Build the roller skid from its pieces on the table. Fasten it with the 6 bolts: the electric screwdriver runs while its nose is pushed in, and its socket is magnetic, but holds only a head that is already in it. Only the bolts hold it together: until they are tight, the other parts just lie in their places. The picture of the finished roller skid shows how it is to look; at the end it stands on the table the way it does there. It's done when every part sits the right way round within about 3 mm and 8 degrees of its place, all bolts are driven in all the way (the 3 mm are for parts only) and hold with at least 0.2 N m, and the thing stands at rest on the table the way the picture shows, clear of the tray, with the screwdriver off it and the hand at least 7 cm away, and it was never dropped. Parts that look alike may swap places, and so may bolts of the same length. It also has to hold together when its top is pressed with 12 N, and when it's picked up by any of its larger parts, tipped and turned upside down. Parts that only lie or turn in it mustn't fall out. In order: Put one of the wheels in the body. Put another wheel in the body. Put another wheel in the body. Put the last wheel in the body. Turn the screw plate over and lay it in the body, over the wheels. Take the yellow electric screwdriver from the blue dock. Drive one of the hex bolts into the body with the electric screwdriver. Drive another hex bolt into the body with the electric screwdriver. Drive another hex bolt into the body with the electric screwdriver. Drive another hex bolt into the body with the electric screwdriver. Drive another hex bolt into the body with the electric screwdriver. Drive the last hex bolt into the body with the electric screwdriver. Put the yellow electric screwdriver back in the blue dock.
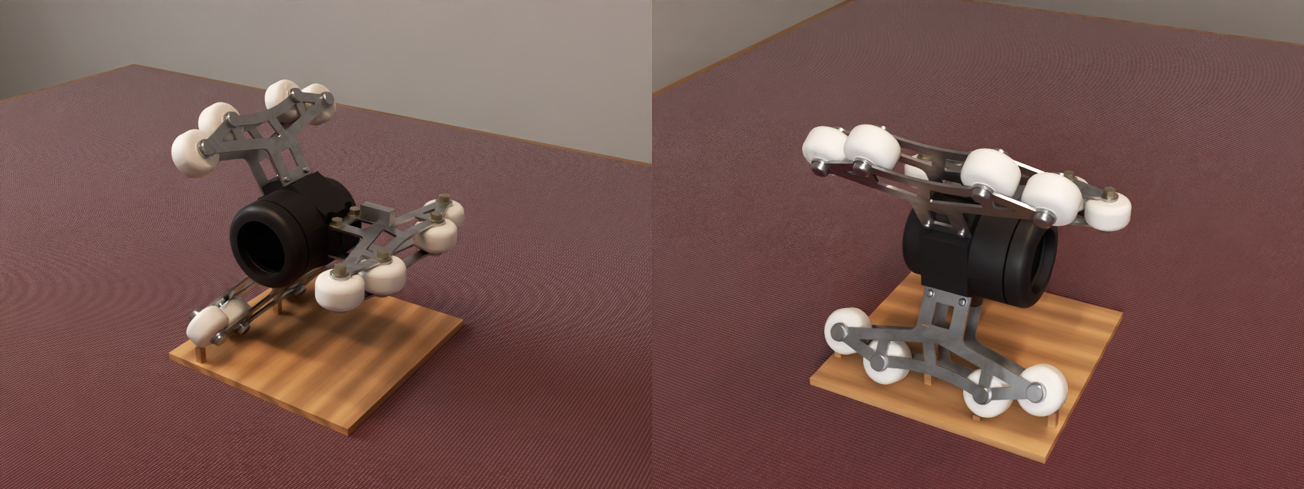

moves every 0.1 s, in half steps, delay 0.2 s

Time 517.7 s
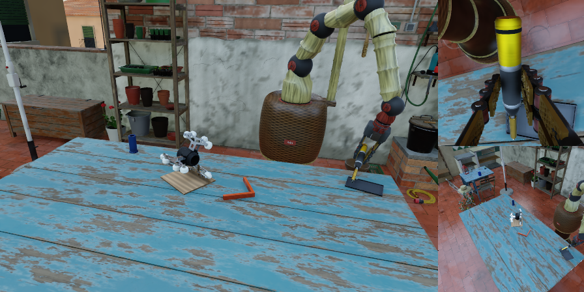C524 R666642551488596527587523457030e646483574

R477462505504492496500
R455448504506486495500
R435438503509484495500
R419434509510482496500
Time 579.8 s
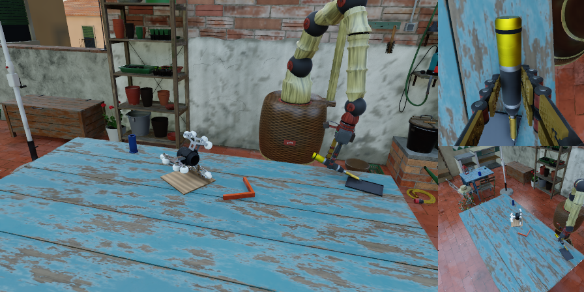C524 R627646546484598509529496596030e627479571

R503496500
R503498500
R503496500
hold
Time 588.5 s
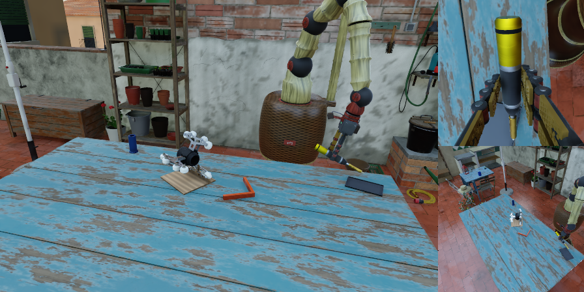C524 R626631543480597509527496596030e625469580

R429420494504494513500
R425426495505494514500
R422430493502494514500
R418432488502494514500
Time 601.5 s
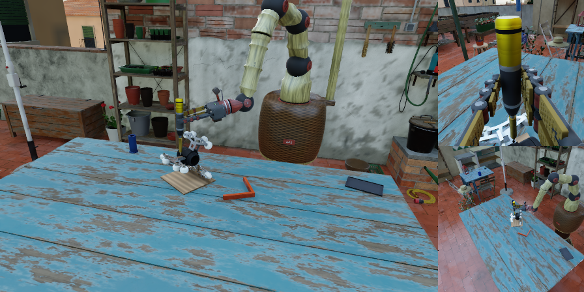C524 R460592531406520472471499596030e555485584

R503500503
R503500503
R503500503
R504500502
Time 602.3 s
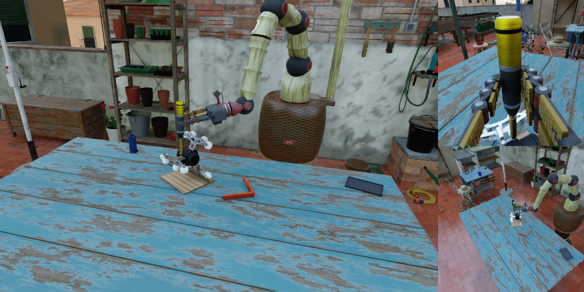C524 R460595531406520472471499596030e554487583

R504500502
R504500502501500499500
R504500502
R504500502
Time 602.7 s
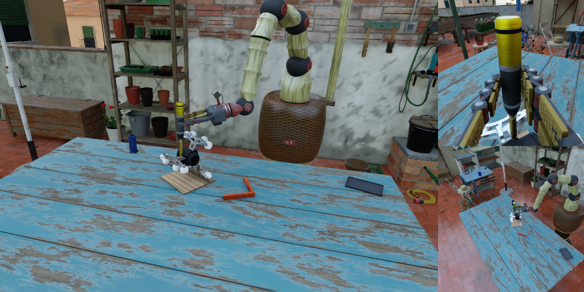C524 R460596531406520472471499596030e554488583

hold
hold
hold
hold
hold
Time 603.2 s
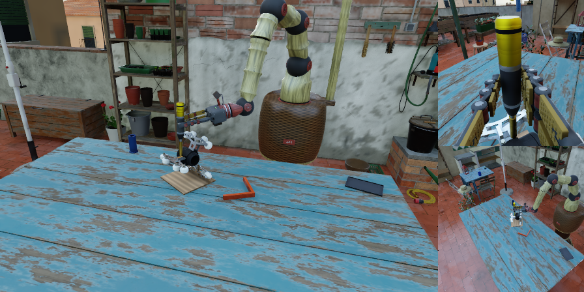C524 R460596531406520472471499596030e553488583

R503500503
R504502502
R504504502
R504506502
R503506503
hold
R503504503
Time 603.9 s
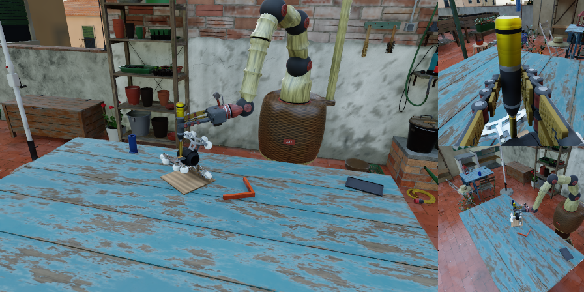C524 R460597531406520472471499596030e553489582

hold
R503504503
hold
hold
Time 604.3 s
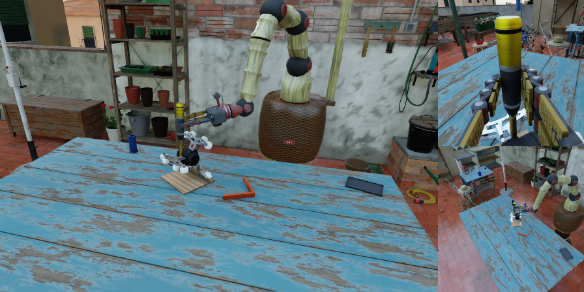C524 R460597531406520472471499596030e553489582

R503504503
R503504503
hold
R503504503
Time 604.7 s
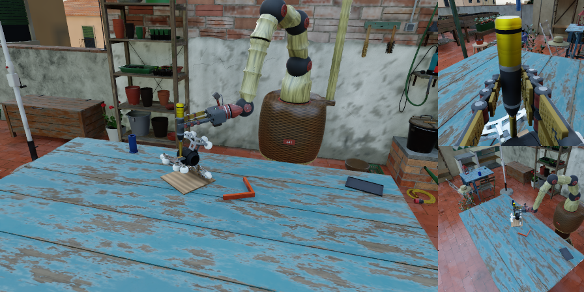C524 R460597531406520472471499596030e553489582

R503506503
hold
hold
hold
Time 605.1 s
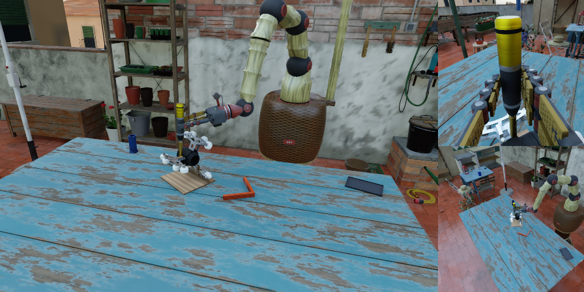C524 R460597531406520472471499596030e553489582

hold
R503506503
hold
hold
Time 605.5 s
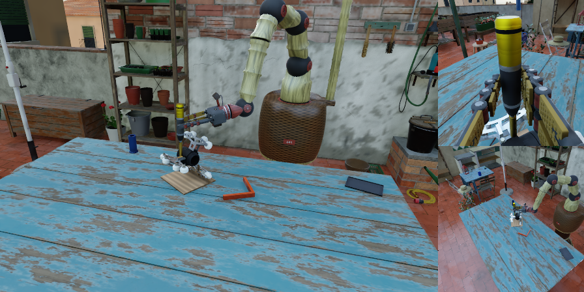C524 R460598531406520472471499596030e553489582

hold
hold
hold
R504506502
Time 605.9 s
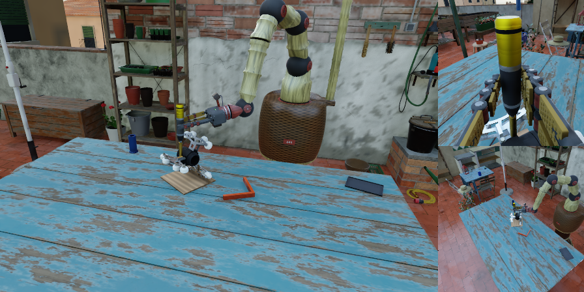C524 R460598531406520472471499596030e553489582

hold
hold
hold
hold
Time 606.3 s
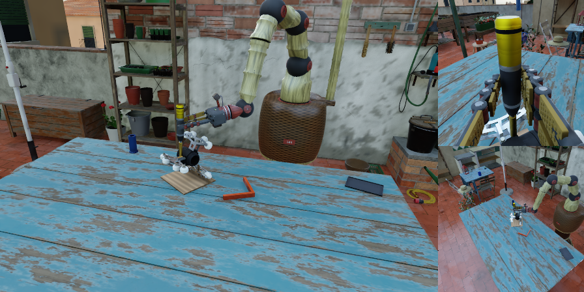C524 R460598531406520472471499596030e553490582

R503506503
hold
R504506504
hold
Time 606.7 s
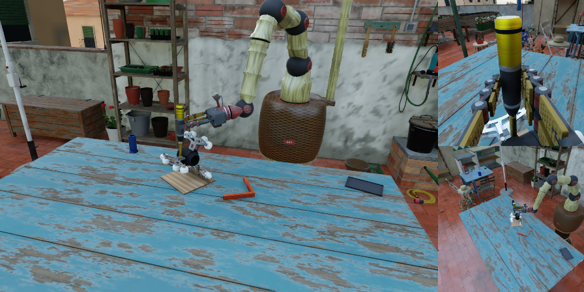C524 R460598531406520472471499596030e553490582

hold
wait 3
R503504503
R503500503
R504494502
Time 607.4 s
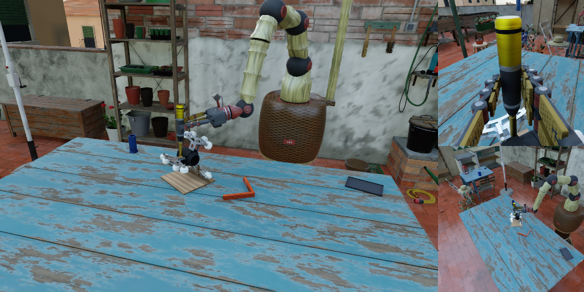C524 R460598531406520472471499596030e553490582

R506490503
R506486503
R506480503
R504470502
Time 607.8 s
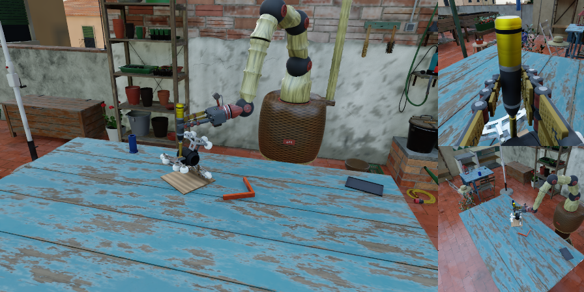C524 R460597531406520472471499596030e553489582

R506462503
R506466503
R501478501
R500486500
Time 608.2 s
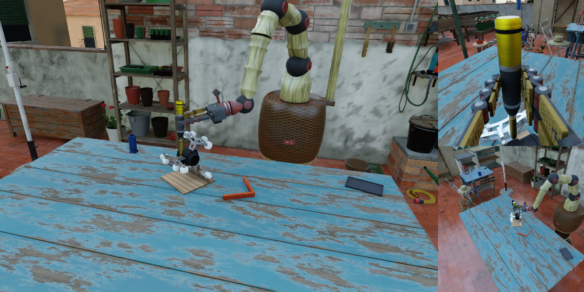C524 R460592531406521472471499596030e556484585

R500490500
R501492501499500501500
hold
hold
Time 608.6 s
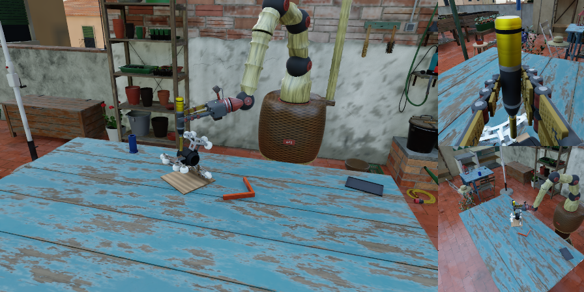C524 R460591531406521472471499596030e556483585

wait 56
R501492501
R501484501
R497474508500502500500
R483460523500506500500
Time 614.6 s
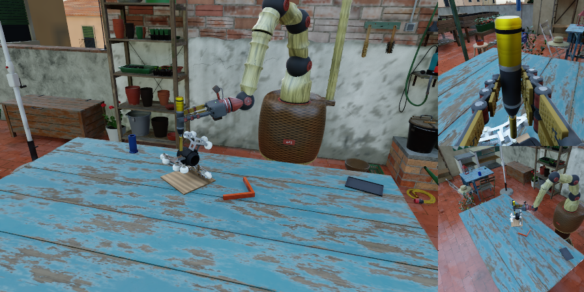C524 R460590531406521472471499596030e556483586

R466456540500510500500
R450460555500510500500
R438468565499512501500
R433476569499514501500
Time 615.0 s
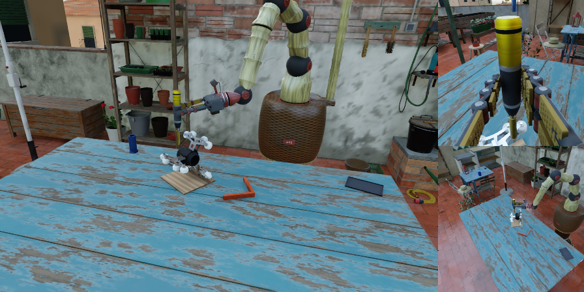C524 R454583537405521477476499597030e555478592

R433480569501514501500
R436484570501514501500
R438488568499514501500
R438490571499514501500
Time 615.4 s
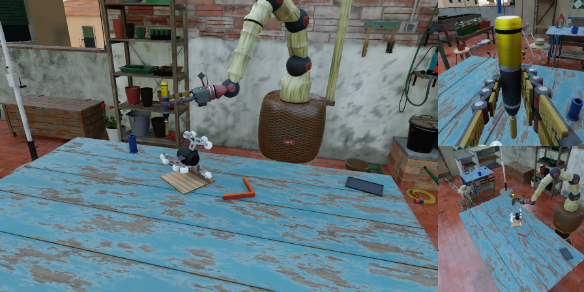C524 R439579552403521486485499599030e549477598

R435490571501514501500
R436494570500516500500
R436498570499516501500
R438502571500516503500
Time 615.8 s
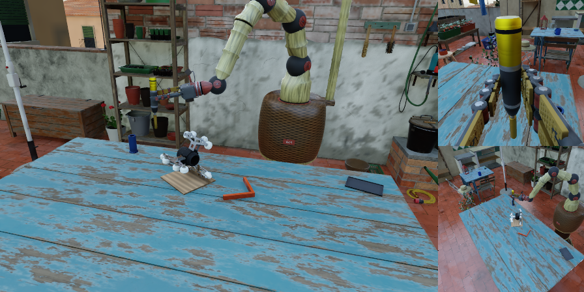C524 R424578567402521496496499600030e542479602

R439506572501514501500
R438508571500514500500
R436510570500514500500
R438512568500514500500
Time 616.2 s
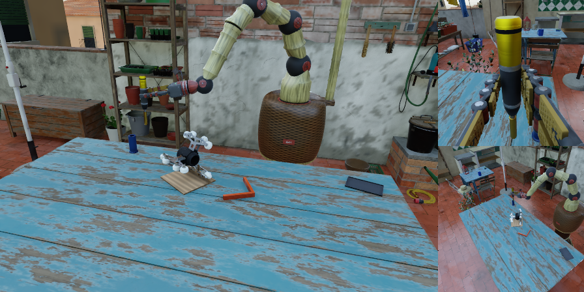C524 R409580582402521507507499600030e533484607

R439516567499512501500
R442524564500512503500
R451532556501510501500
R466536540500508500500
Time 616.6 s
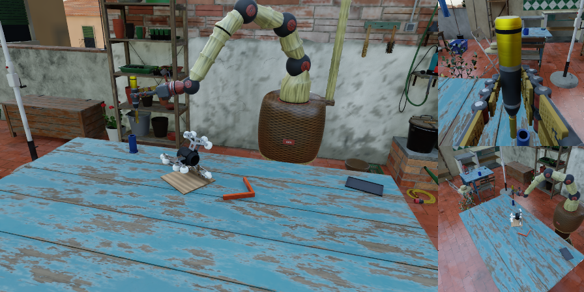C524 R395584597404521517517500599030e524492610

R482532522500506500500
R497524508
R503514500500502503500
R503508500
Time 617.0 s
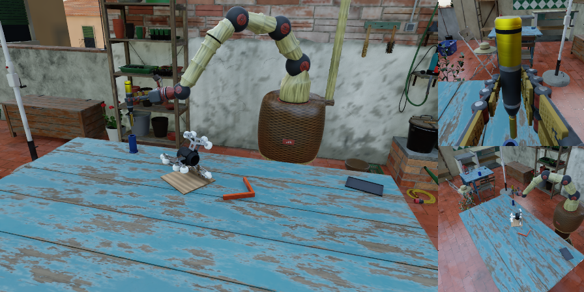C524 R387592605405521522522499597030e518500611

R503506500500500500500
R501502501
R503500500
hold
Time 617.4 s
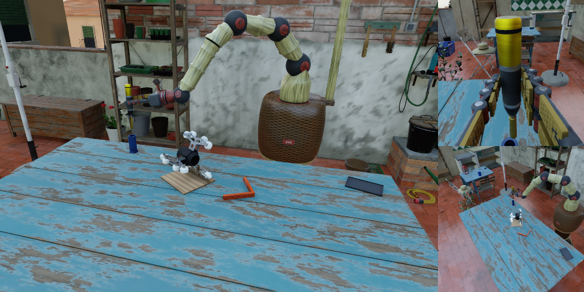C524 R387595604405520523523499597030e517502611

hold
hold
hold
hold
hold
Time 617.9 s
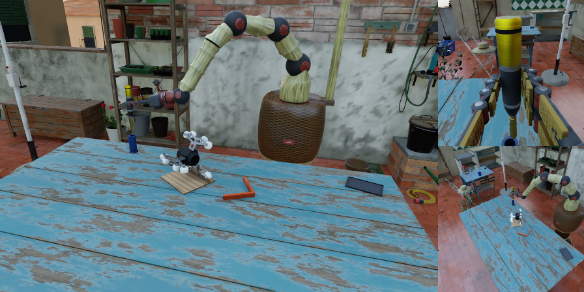C524 R387596604405520523523499597030e517502610

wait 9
R501498499
R503508494
R503520492
R503530492
R503536494
R504534499
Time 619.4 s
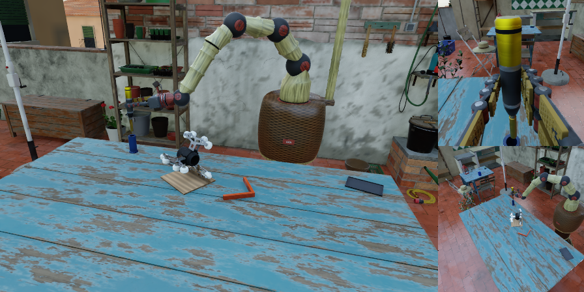C524 R387600603405521523523499597030e515506609

R504534502
R503534500
R503536500
R503536500
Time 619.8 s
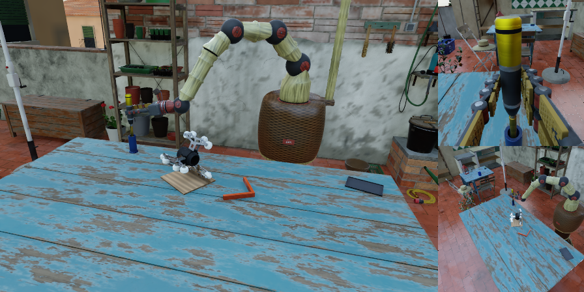C524 R387609602405520523523499597030e513513608

R504538502
R501536501
R503532503
R503522503
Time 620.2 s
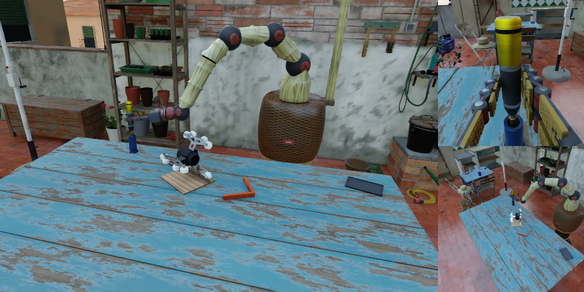C524 R387618602405520523523499597030e511521607

R504508502
R504500502
hold
hold
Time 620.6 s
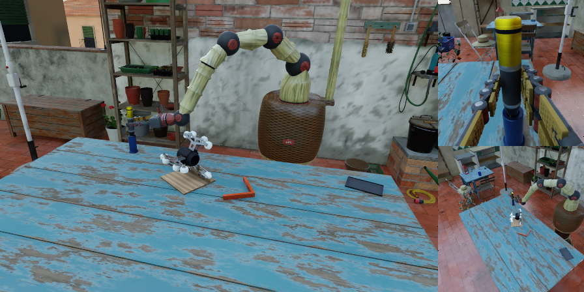C524 R387623602405520522523499597030e510524606

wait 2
R503498500
R503500500
R504502502
R503500503
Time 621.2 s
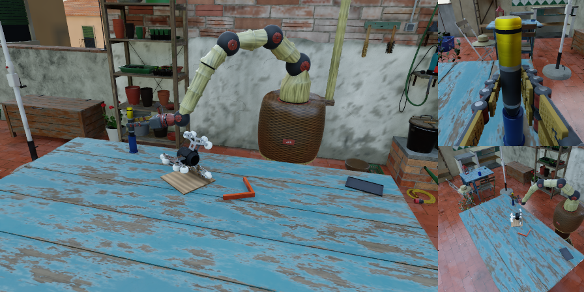C524 R387624602405521522523499597030e510524606

R504502502
R504502502
R504502502
R504492502
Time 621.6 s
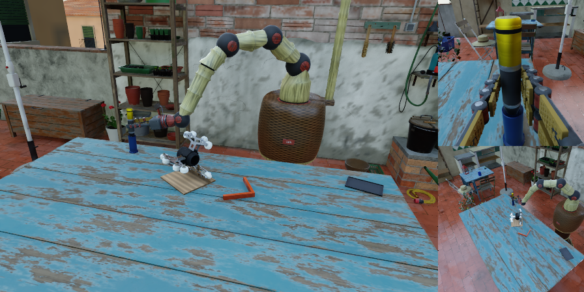C524 R387625602405520522523499597030e509526606

hold
hold
hold
hold
